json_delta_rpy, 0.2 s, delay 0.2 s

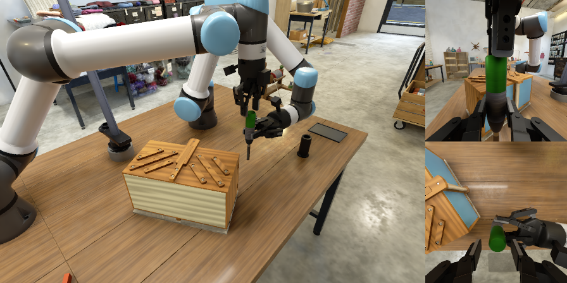R 467 248 287, 3 1 -100, 0 100 1, 50. L 472 265 189, -17 -98 0, -98 17 0, 30. Camera 854 -306 619, -58 58 -57, 72 70 -3

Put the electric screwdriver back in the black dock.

{"right": {"position": {"x": -2.7, "y": -27.5, "z": 11.7}, "rotation": {"roll": 0.4, "pitch": 1.2, "yaw": 0.5}}, "left": {"position": {"x": 8.7, "y": 25.5, "z": 6.1}, "rotation": {"roll": 4.5, "pitch": -1.0, "yaw": -2.1}, "grip": 0.24}}
